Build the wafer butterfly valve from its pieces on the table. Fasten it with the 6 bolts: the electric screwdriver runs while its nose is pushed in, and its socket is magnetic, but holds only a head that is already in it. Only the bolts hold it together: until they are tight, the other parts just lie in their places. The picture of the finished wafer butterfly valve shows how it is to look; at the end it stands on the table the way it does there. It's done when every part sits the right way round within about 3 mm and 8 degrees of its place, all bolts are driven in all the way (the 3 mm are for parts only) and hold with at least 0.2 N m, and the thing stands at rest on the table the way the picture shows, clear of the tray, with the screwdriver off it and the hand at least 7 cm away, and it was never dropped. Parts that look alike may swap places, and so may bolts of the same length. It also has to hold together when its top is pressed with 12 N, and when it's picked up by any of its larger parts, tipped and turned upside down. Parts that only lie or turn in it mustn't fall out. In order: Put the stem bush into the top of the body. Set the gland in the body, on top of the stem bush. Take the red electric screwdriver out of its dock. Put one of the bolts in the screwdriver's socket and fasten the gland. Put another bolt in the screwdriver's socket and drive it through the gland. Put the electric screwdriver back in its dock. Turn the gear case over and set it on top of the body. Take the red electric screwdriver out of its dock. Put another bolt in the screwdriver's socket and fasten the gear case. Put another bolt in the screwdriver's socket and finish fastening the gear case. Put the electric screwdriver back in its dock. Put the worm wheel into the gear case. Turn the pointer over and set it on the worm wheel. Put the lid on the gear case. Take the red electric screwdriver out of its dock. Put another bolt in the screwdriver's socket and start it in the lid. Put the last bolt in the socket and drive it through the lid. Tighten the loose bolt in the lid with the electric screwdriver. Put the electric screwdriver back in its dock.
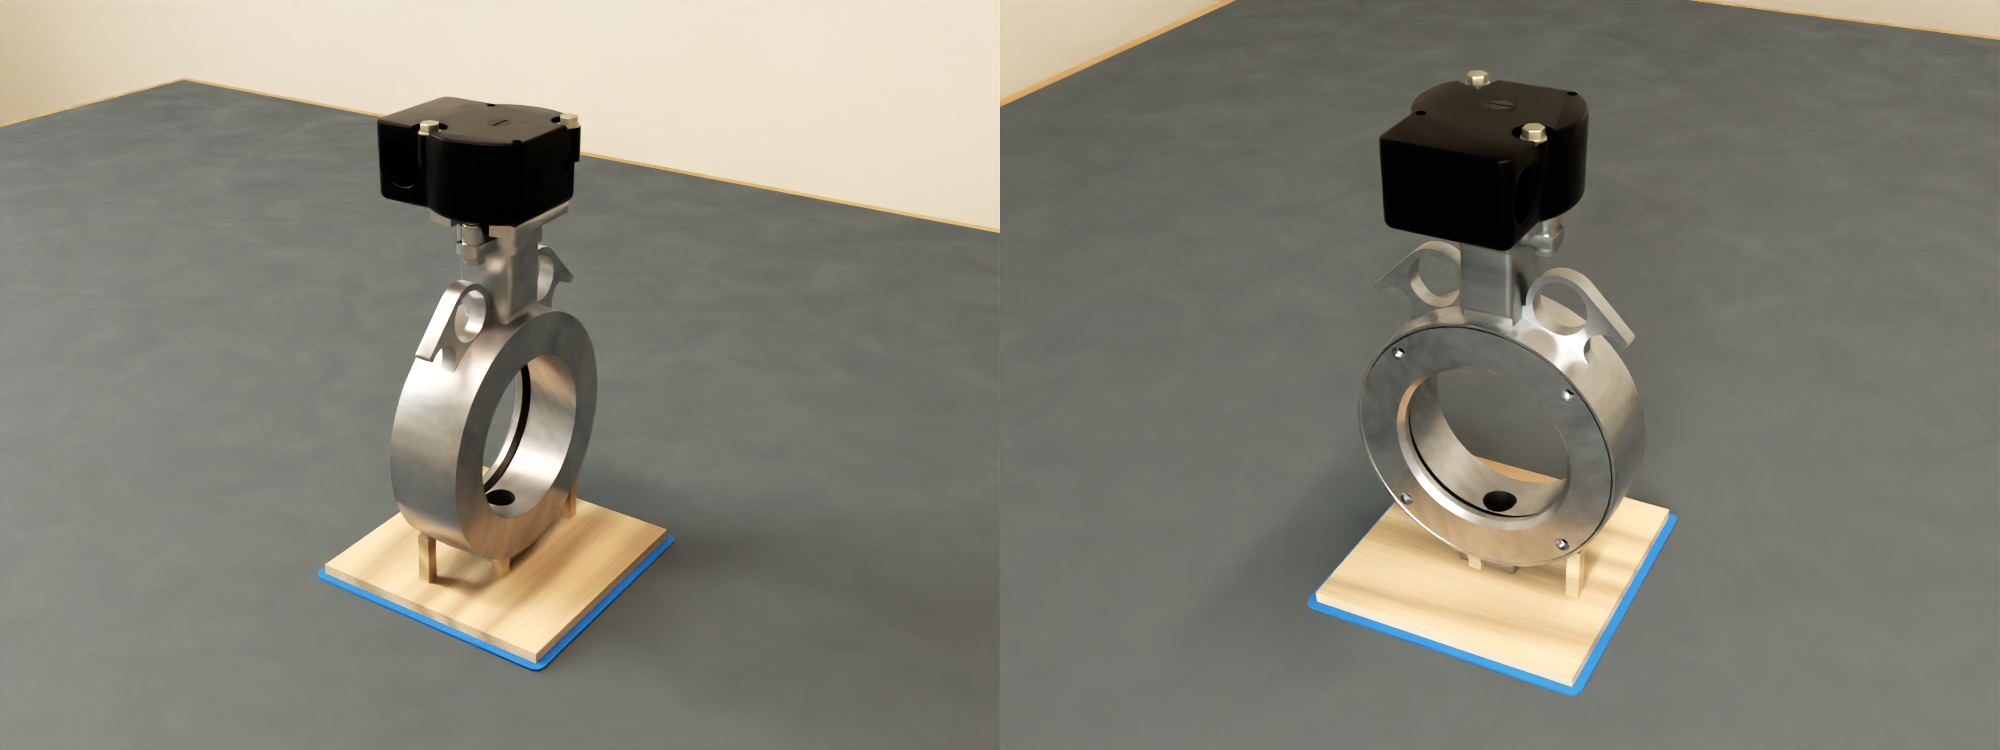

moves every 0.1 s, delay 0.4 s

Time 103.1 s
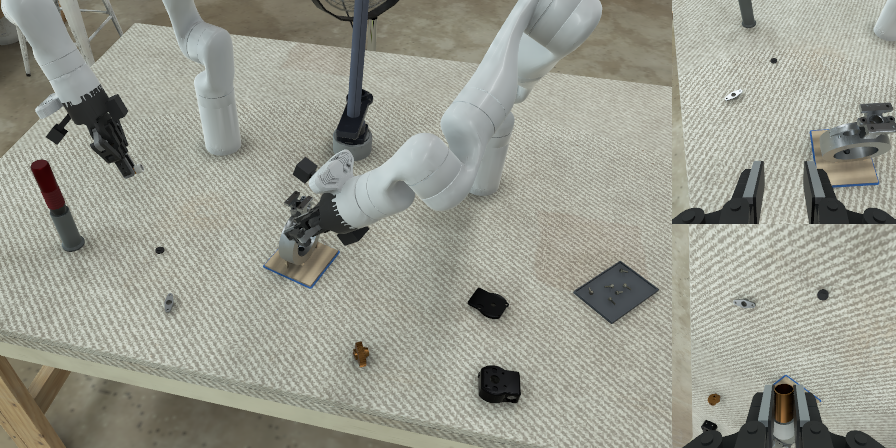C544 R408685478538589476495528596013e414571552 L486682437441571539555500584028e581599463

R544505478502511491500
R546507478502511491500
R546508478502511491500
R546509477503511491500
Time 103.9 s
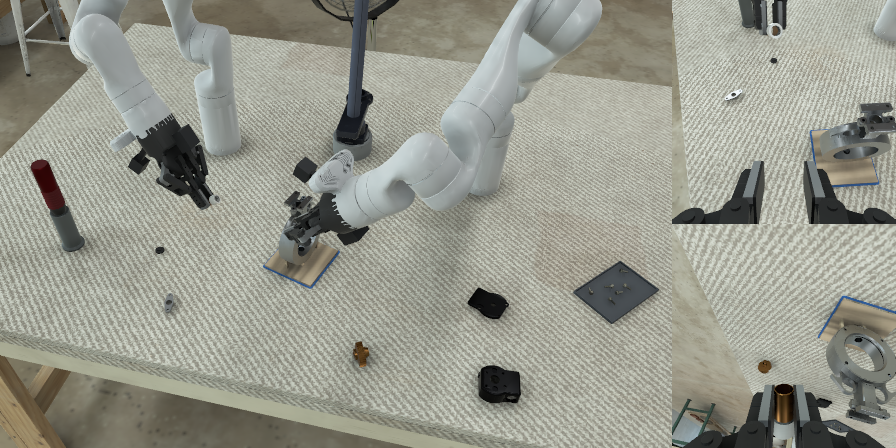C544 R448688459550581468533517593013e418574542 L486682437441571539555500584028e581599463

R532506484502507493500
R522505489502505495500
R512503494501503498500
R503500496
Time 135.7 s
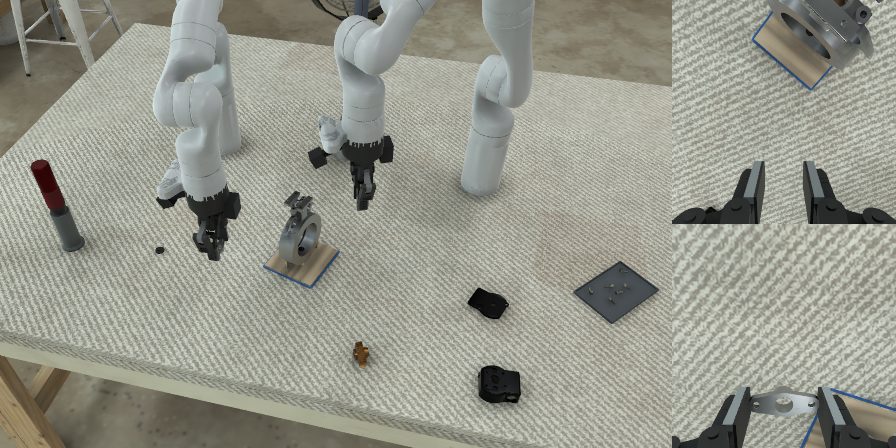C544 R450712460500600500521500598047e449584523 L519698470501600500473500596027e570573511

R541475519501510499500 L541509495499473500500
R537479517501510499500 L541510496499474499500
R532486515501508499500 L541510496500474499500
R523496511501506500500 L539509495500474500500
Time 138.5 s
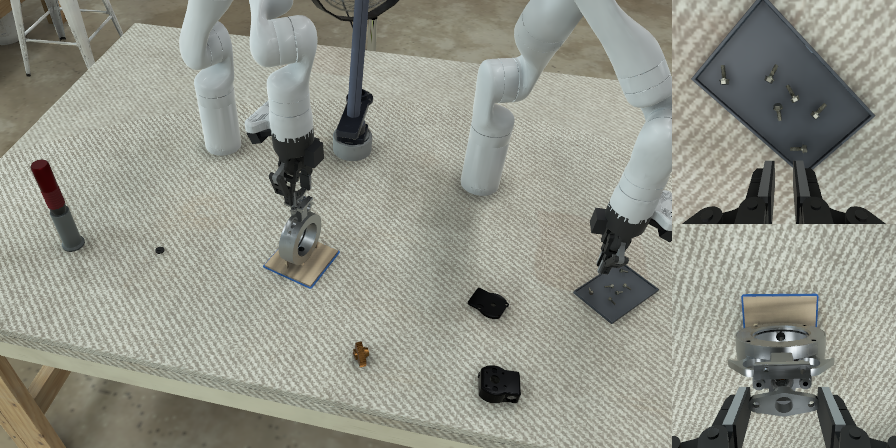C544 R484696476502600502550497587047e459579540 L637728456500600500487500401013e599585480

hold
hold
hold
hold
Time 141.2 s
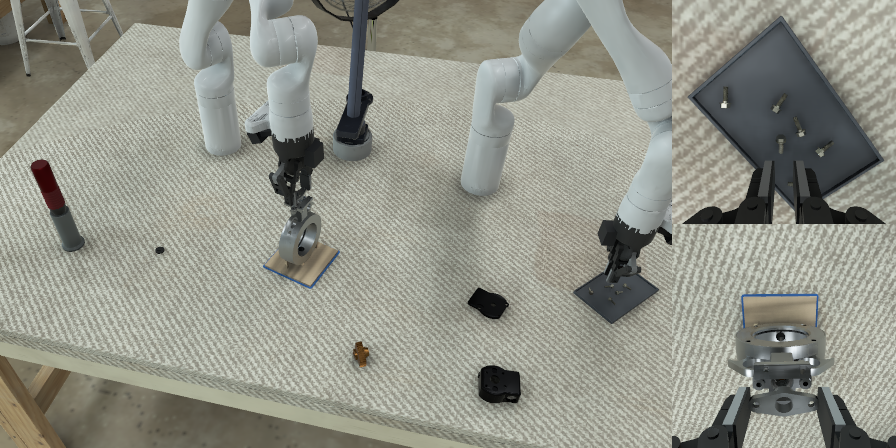C544 R485696476502600502550497587047e460579539 L640732456500600499494499400013e601587478

hold
hold
hold
hold
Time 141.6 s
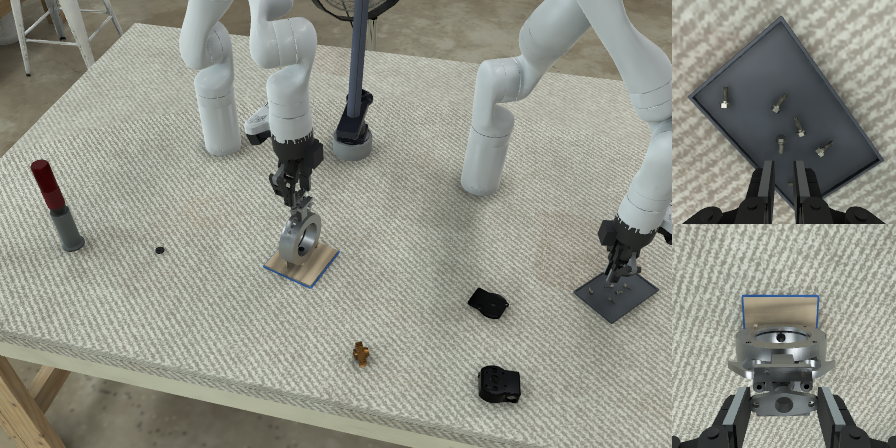C544 R484697476502600503549497587047e460579538 L640732456500600499494499400013e601587478

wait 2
R500501500
hold
R500502500
R501502500
R500503500
R500502500
R500502500
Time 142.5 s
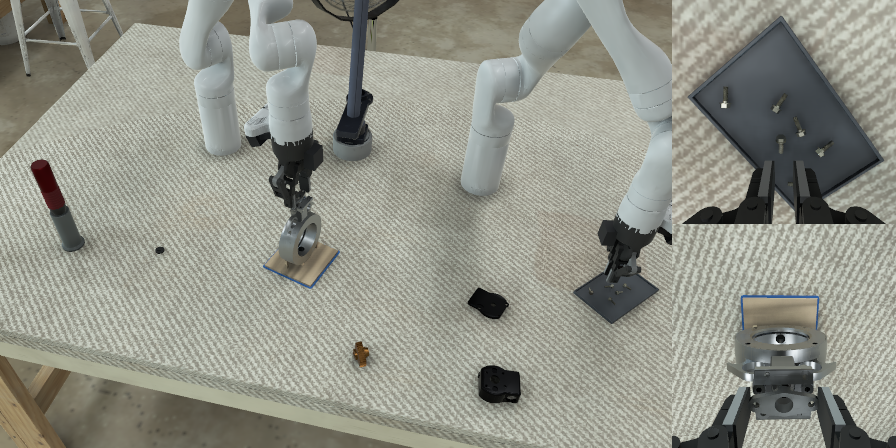C544 R484698476502600503549496587047e460579538 L640732456500600499494499400013e601587478

R500502500
R500502500
R500502500
R500502500
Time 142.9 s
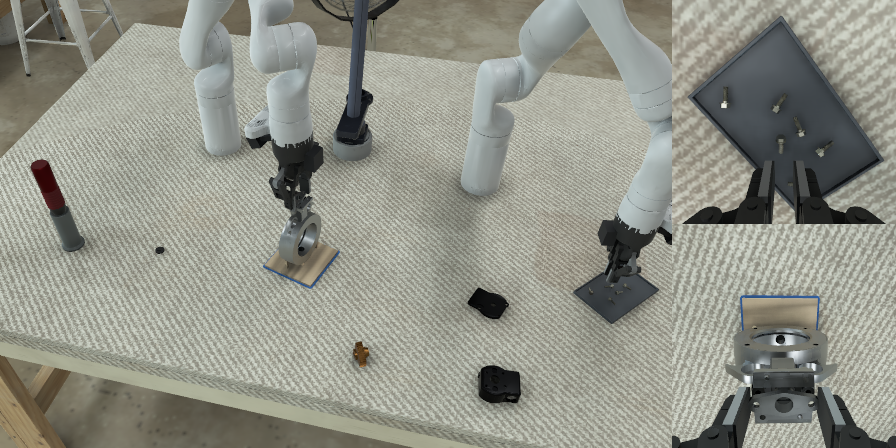C544 R484699476502600503549496587047e460580538 L640732456500600499494499400013e601587478

R500503500
R500502500
R500502500
R500502500
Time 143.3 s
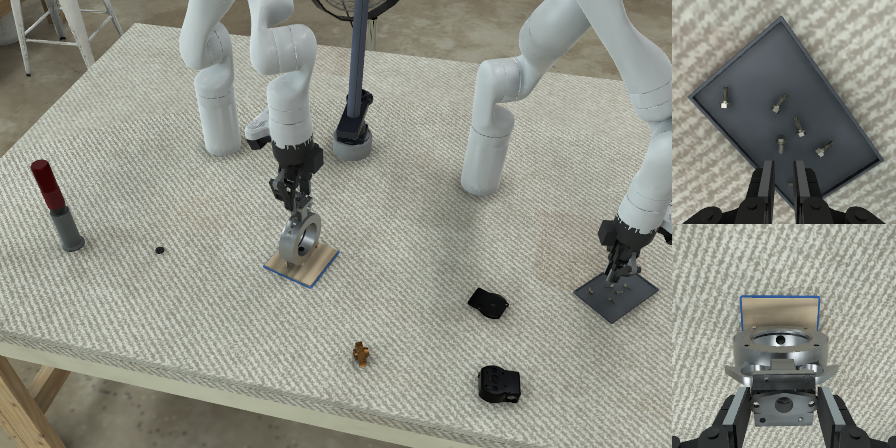C544 R484700476502600503549496587047e460580538 L640732456500600499494499400013e601587478

R500503500
R500503500
R500502500
R500503500
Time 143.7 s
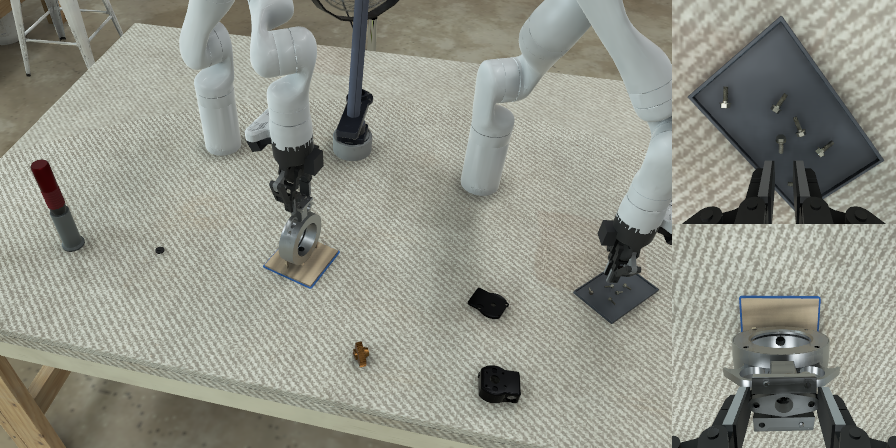C544 R484701476502600503549496587047e461580537 L640732456500600499494499400013e601587478

hold
hold
R500502500
hold
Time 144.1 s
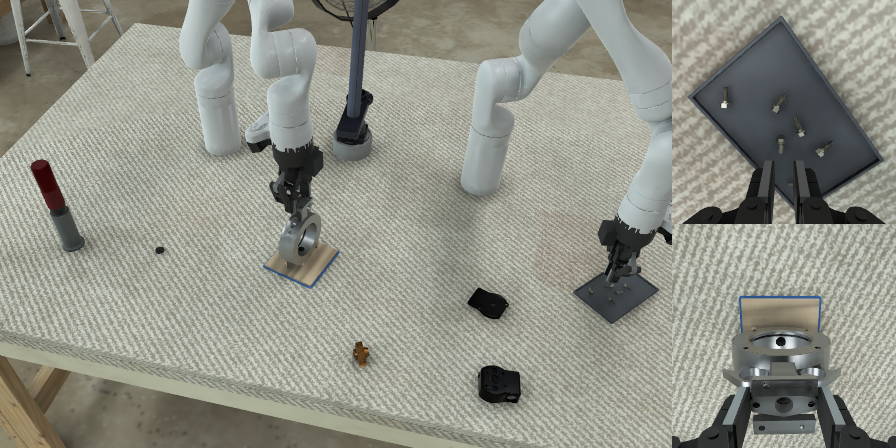C544 R484701476502600503549497587047e461580537 L640732456500600499494499400013e601587478

hold
hold
hold
hold
R500503500
hold
R500502500
hold
hold
hold
hold
hold
R500503500
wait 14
R500503500500500500515
R501502500500500500511
R501500500
hold
hold
hold
hold
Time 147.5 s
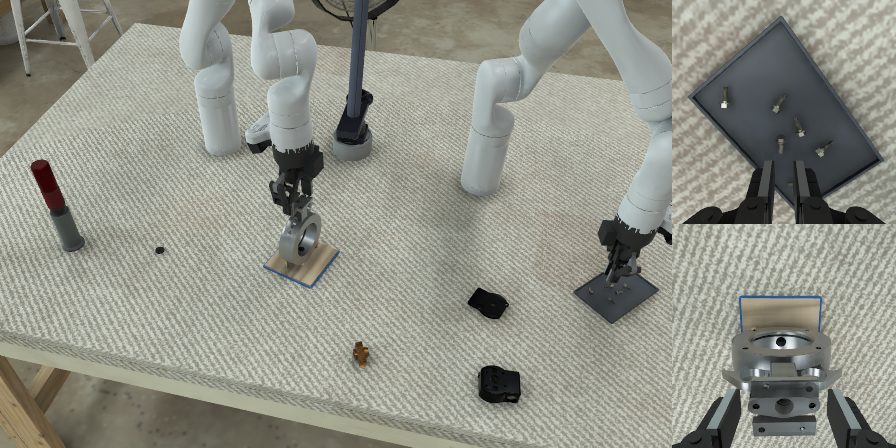C544 R484702476502600503549497587058e461580537 L640732456500600499494499400013e601587478

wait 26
R500499500
R500498500
R500493500
R498488500
R494483500500498500500
R487481501500496500500
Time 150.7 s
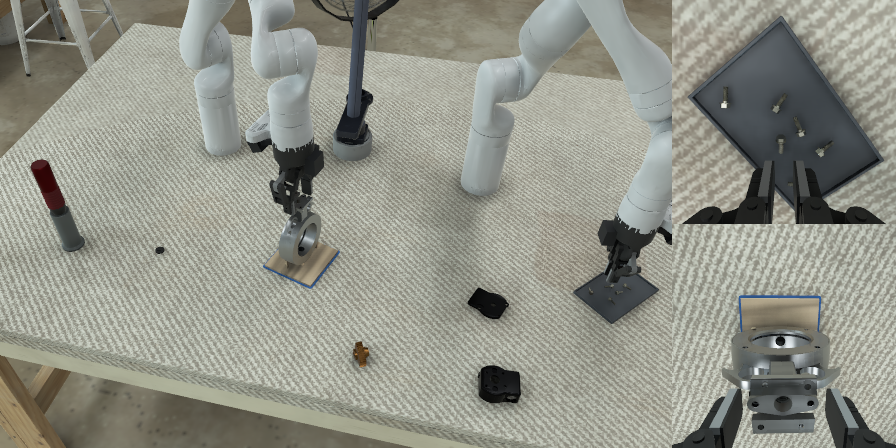C544 R484701476502600503549497587058e461580537 L640732456500600499494499400013e601587478

R477483501500494500500
R469489503500491500500
R462492504500488500500
R457493504499487500500
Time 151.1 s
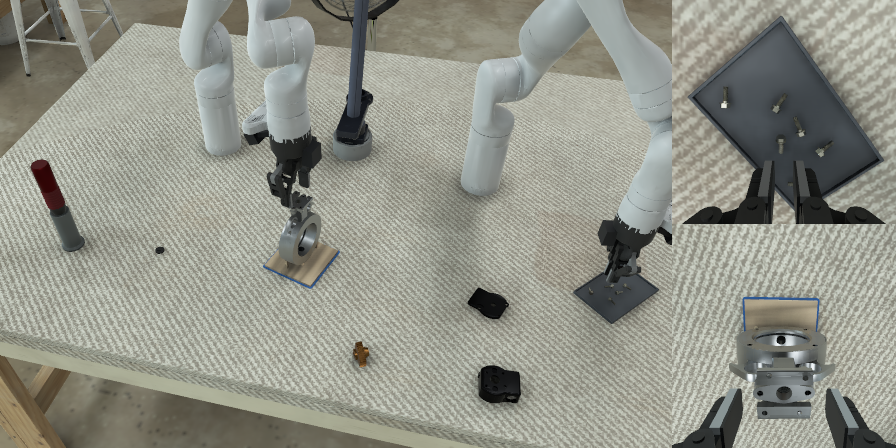C544 R482694476502600502546497589058e457578540 L640732456500600499494499400013e601587478

R453493504499487501500
R454493505500486500493
R454493504500486500500
R453493504500487501500
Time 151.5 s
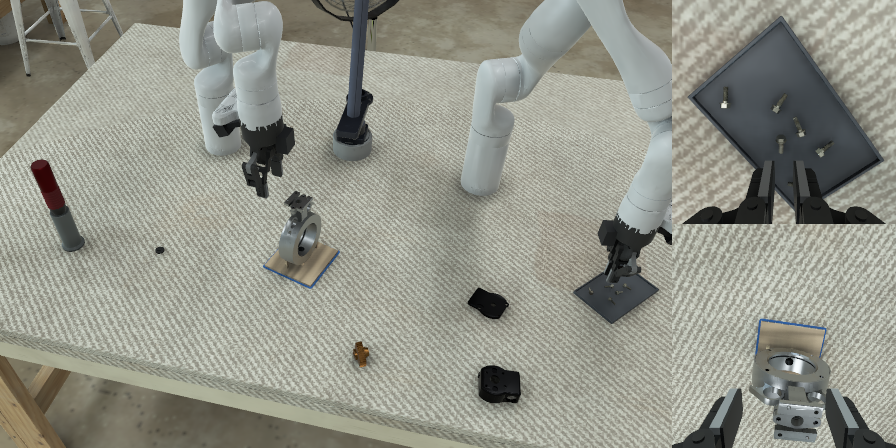C544 R466690478502600502531498595058e449574544 L640732456500600499494499400013e601587478

R455492504499487501500
R455493504499486500500
R457493503500487500500
R459494503500488501500
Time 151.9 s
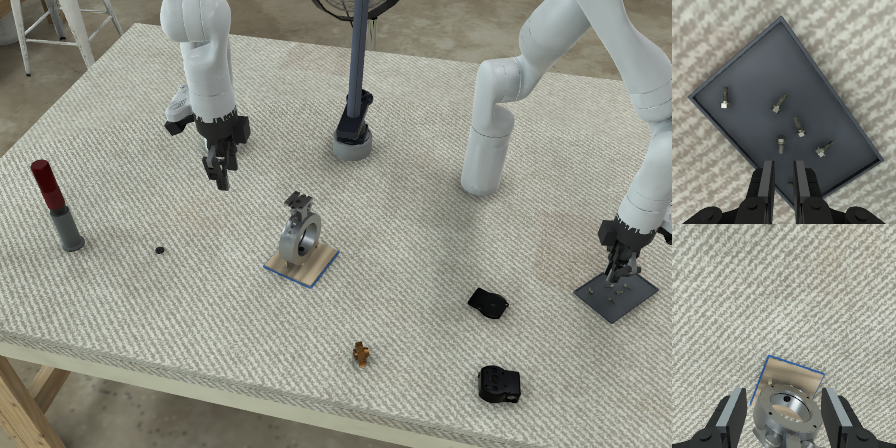C544 R446687480502600502511498599051e440572547 L640732456500600499494499400013e601587478

R459493503499488501500
R457494504500487500500e484499503
R456494504500487500500e479499501
R455494504500487500500e477500502
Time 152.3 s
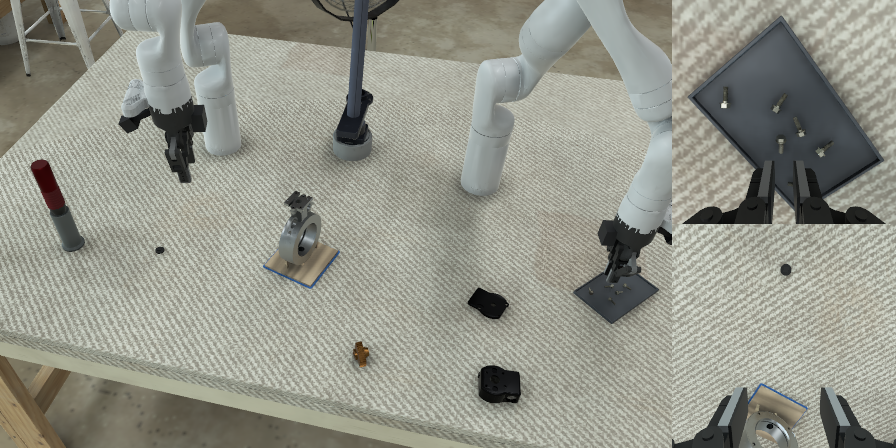C544 R427684481501600501491499600051e434571550 L640732456500600499494499400013e601587478

R454492503499487501500e477500502
R455492503499486501500e477501502
R456493505500487500500
R456494505500487500500
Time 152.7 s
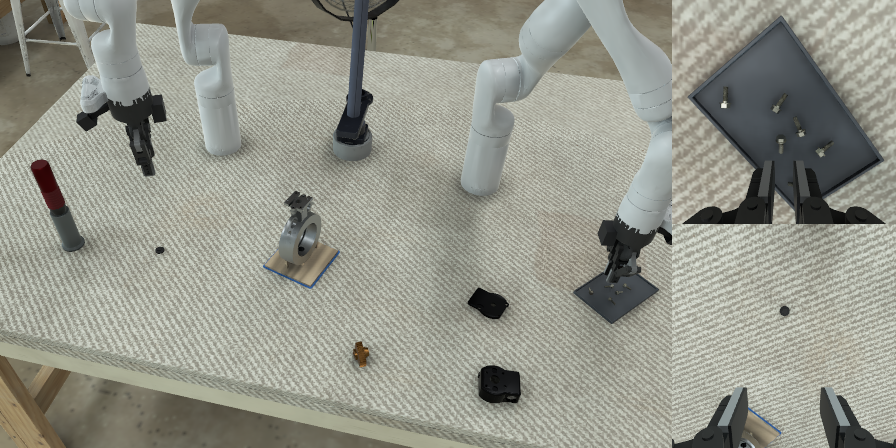C544 R408681483501600501472500596051e426571551 L640732456500600499494499400013e601587478

R456494504500487500500
R455494503500487500500
R454494504500487501500
R455494504499486501500
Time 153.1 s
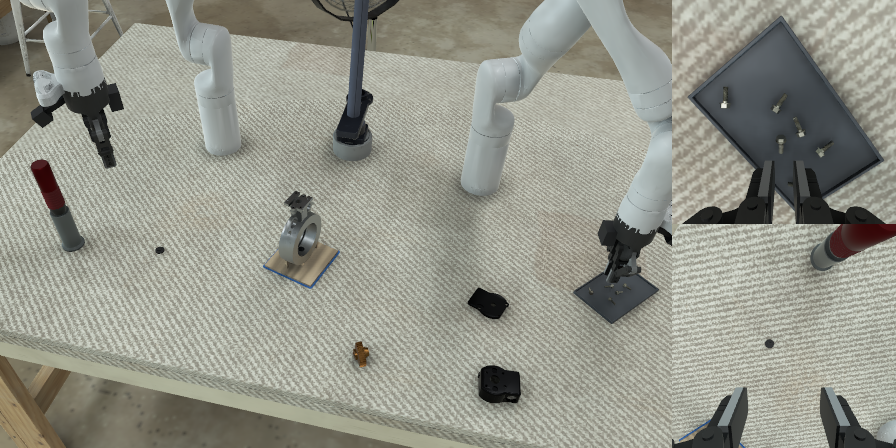C544 R389678484501600500453500588051e418571551 L640732456500600499494499400013e601587478

R460495503499488500500
R466498504500490500500
R475502502500492501500
R484506501500495501500
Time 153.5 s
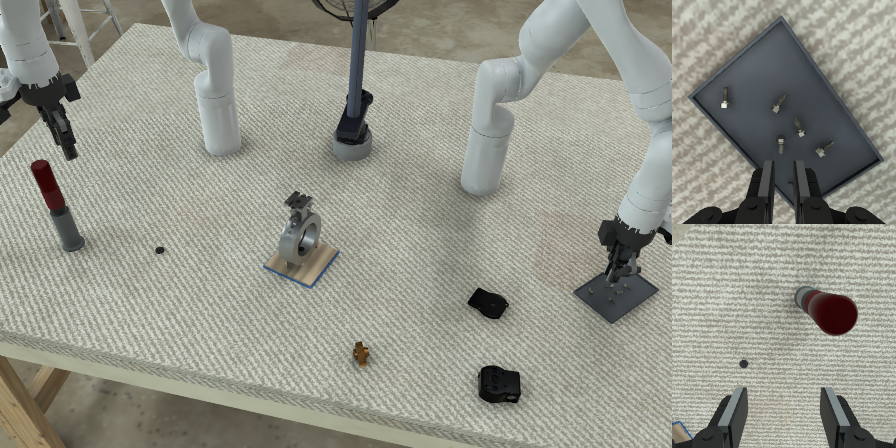C544 R369675486500600499436500577051e411573548 L640732456500600499494499400013e601587478

R493506500
R497504500
hold
R500501500500500500500
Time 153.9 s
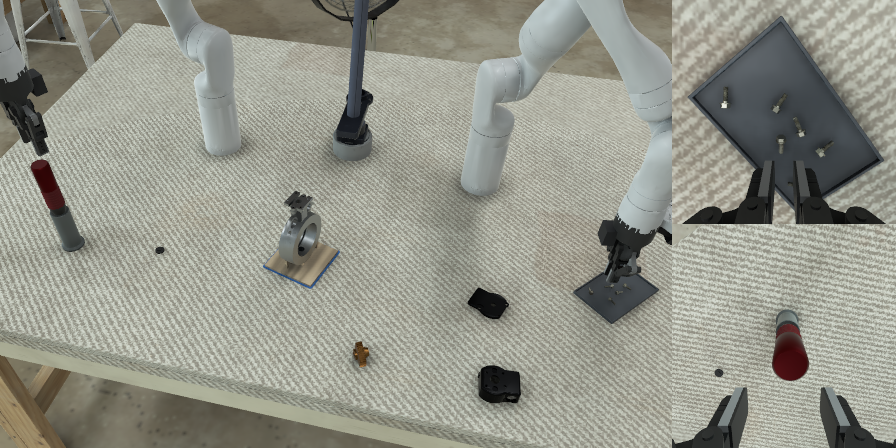C544 R358676487500600499427500568051e406575545 L640732456500600499494499400013e601587478

hold
hold
hold
hold
hold
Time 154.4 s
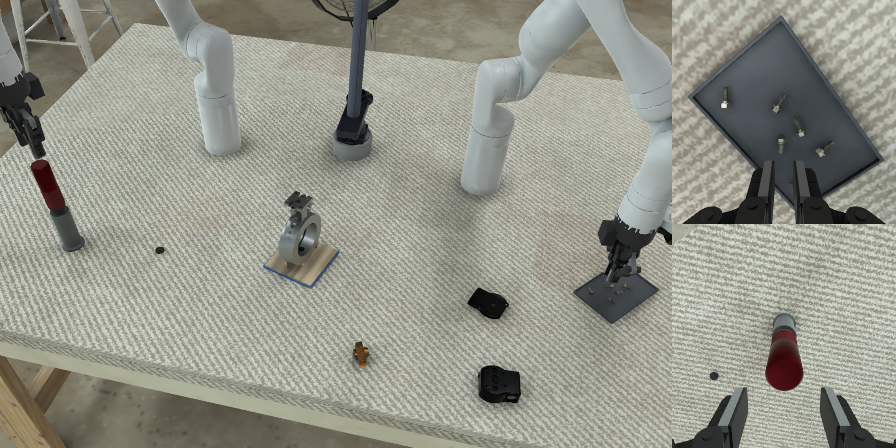C544 R357677487500600499427500568051e405575545 L640732456500600499494499400013e601587478

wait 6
R500502500
R500505500
R500515500
R500524500
R500529500
R499529500
R500527500
R500523500
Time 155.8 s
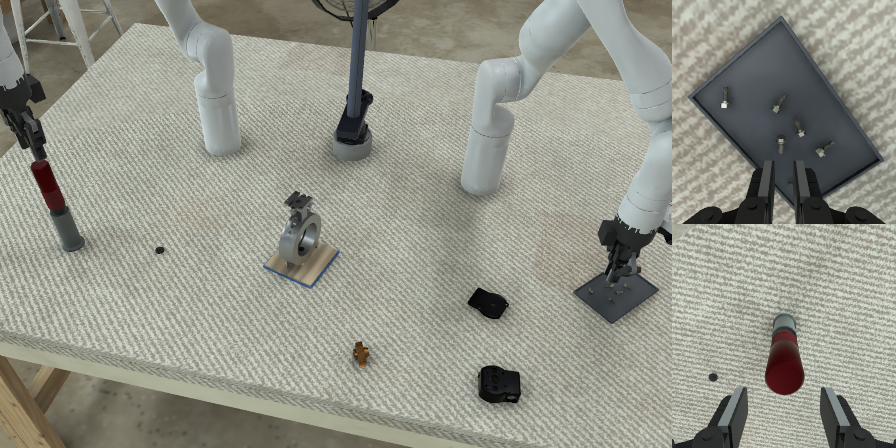C544 R357681487500600499427500568051e404576543 L640732456500600499494499400013e601587478

R500515500
R500508500
hold
hold
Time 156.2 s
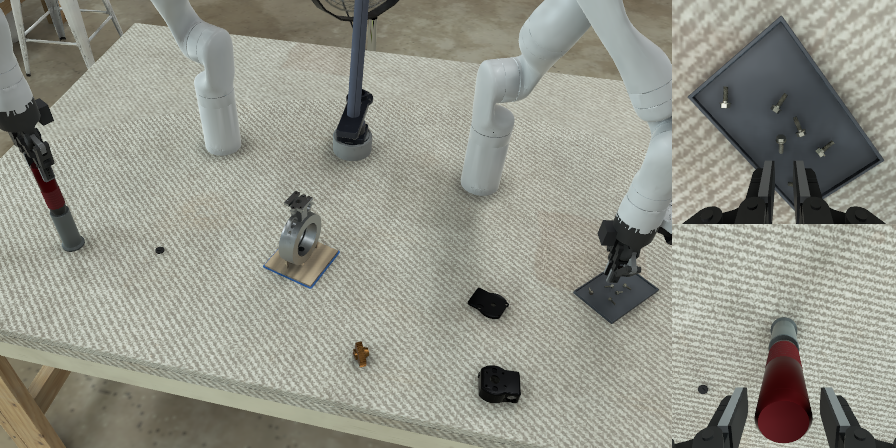C544 R357693487500600500427500568051e402578539 L640732456500600499494499400013e601587478

hold
hold
R500500500
R500500500500500500486
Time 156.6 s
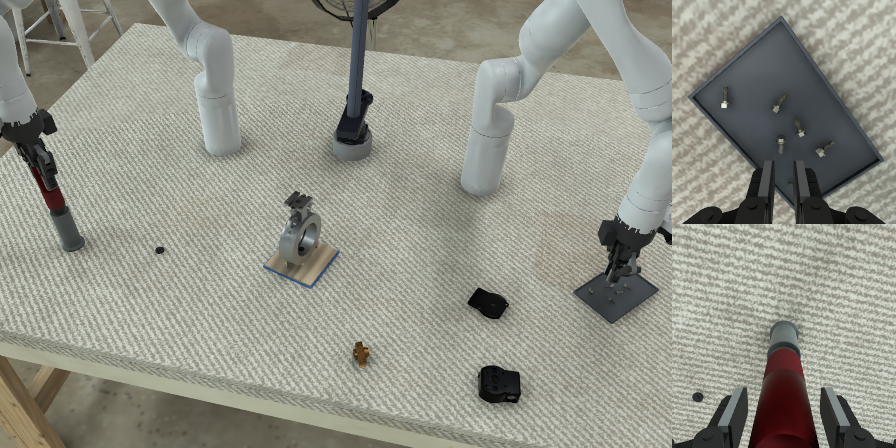C544 R357697487500600499427500568051e401578539 L640732456500600499494499400013e601587478

hold
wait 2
R500500500500500500488
hold
hold
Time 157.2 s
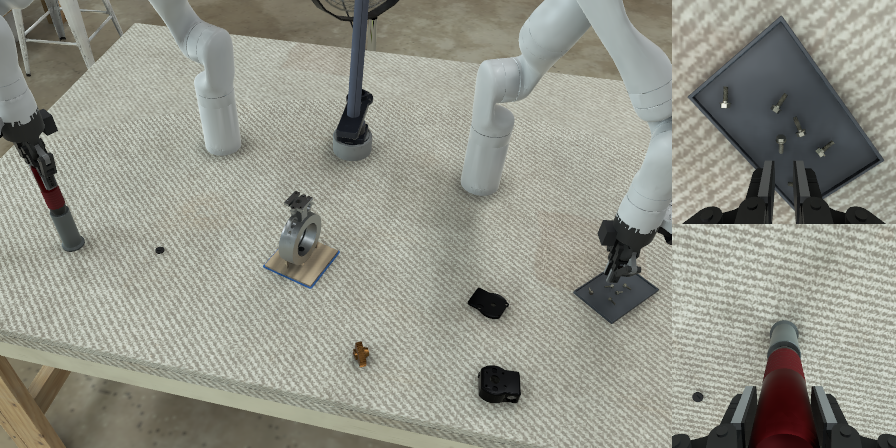C544 R357697487500600499427500568037e401578539 L640732456500600499494499400013e601587478

hold
hold
hold
hold
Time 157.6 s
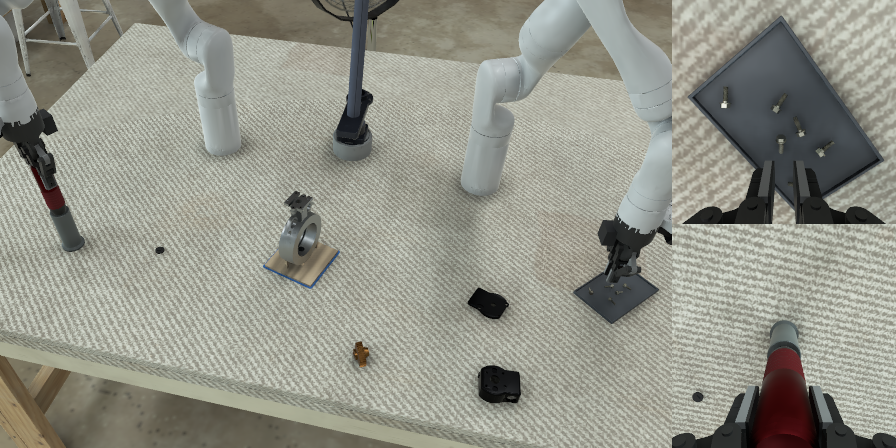C544 R357697487500600499427500568035e401578539 L640732456500600499494499400013e601587478

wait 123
R500499500
R500496500 L500503500
R500490500 L499507501
R500478500 L499512502501500500500
R500468500 L499515501
R500462500 L499515501
R500462500 L500513501
R499464499 L500507500
R499470499 L500503500
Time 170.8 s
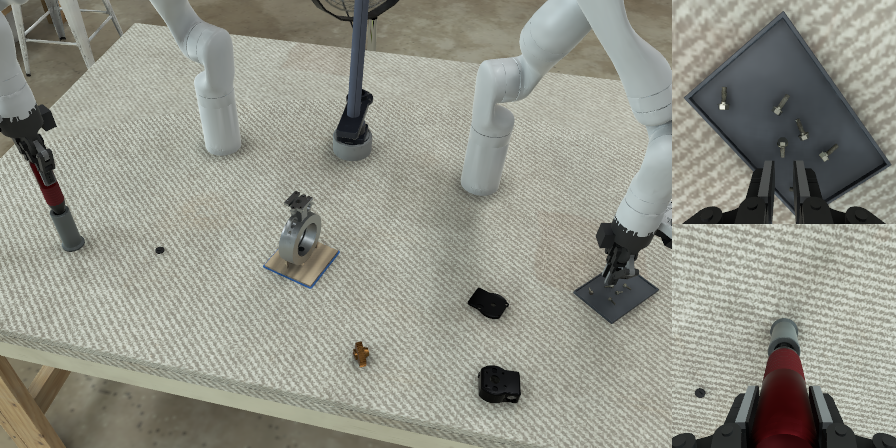C544 R357691487500600499427500568035e403576542 L640736456500600500494500400013e603590475

R499479500
R500487500
hold
hold
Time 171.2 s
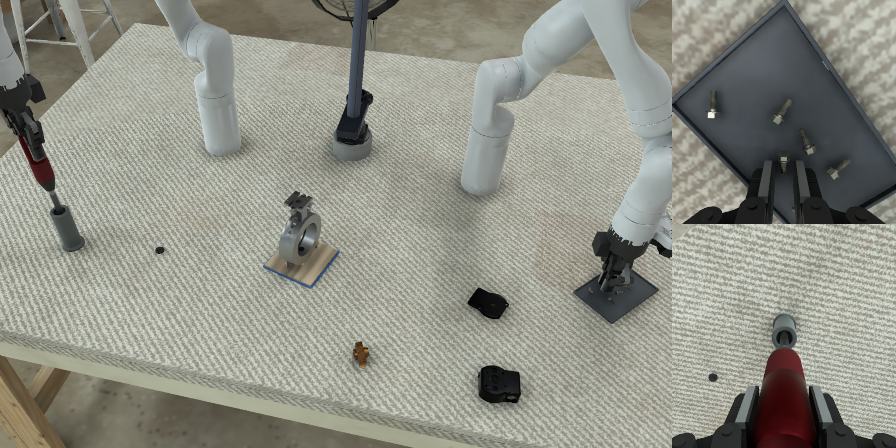C544 R357675487500600499427500568035e406575545 L640740457500600500494500400013e605592473

hold
hold
hold
hold
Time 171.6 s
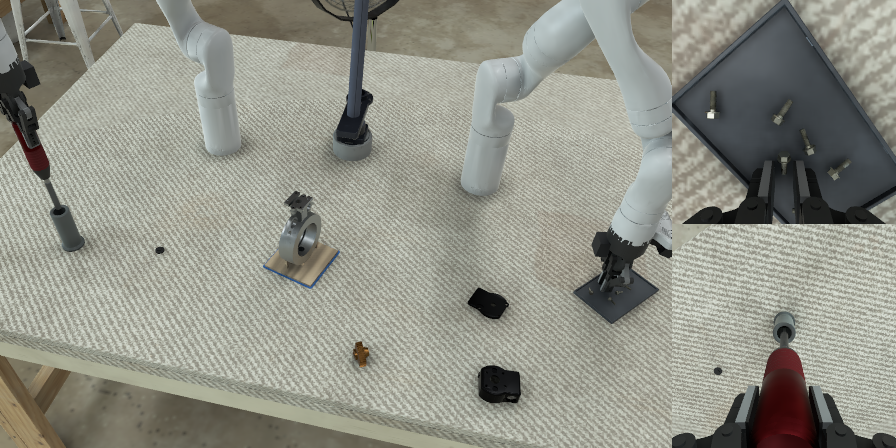C544 R357671487500600499427500568035e406574546 L640740457500600500494500400013e605592473

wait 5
L500500500500500500495
hold
hold
hold
L500501500500500500494
hold
hold
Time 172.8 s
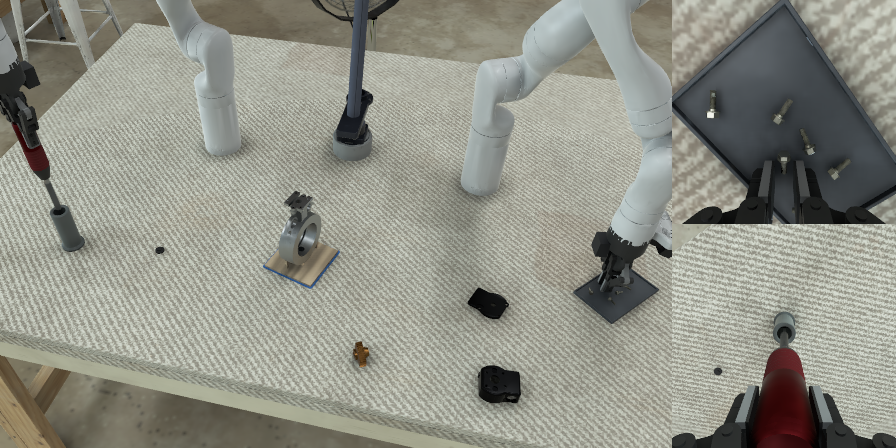C544 R357671487500600499427500568035e406574545 L640740456500600500494500400006e605592473

hold
hold
hold
hold
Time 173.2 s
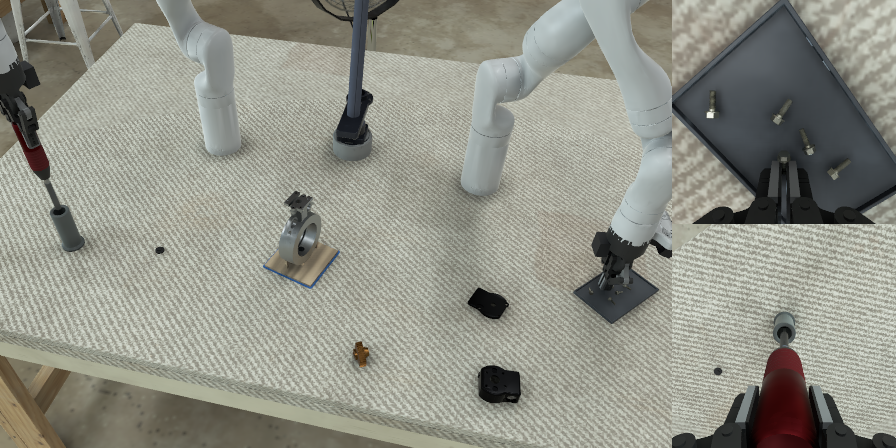C544 R357671487500600499427500568035e406574545 L640740456500600500494500400003e605592473

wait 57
L500500500
R500498500
R500496500 L500498500
R502490499 L500494500
R506486498499499499500 L499489500
R515485494499496497500 L496486500500502500500
R523488491499494496500 L492484499500506501500
R532491488498493494500 L481486498501512503500
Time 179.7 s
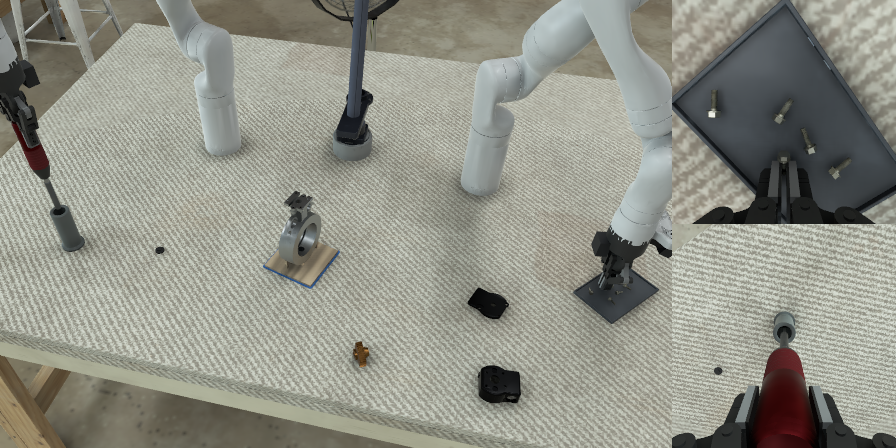C544 R357670487500600499427500568035e407574546 L640739457500600500494500400003e604591473

R535494487497493494500 L471489497501518504500
R536496487497493494500 L463492497501523505500
R535497487497492494500 L459494497501525506500
R535497487497492493500 L456496497500526507500
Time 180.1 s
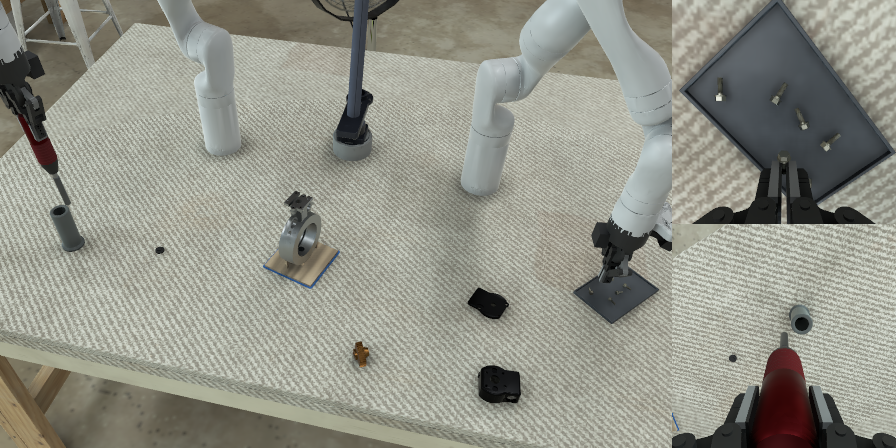C544 R366665483506600497422506562035e408574547 L636733456498600500485500401003e601587478

R537497486497492493500 L457496496499526507500
R538497486496492493500 L459495497499524507500
R538498486496492493500 L461495497499523507500
R538498485495492494500 L461495496498524508500
